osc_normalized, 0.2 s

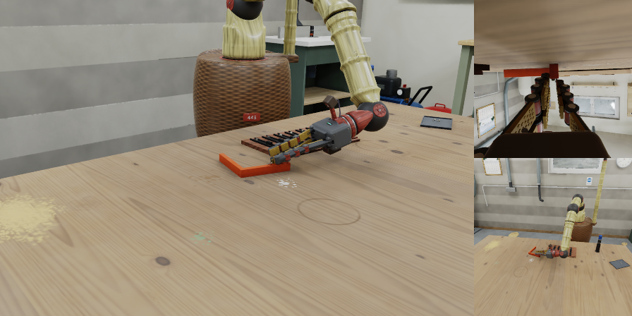R 743 -44 37, 23 -93 -28, 97 24 -1, 11. Base. Camera 1772 -334 389, -93 17 -32, 17 98 2

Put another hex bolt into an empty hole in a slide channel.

[0.007, -0.026, -0.005, 0.000, 0.000, 0.000, 0.84, 0.000, 0.000, 0.000]
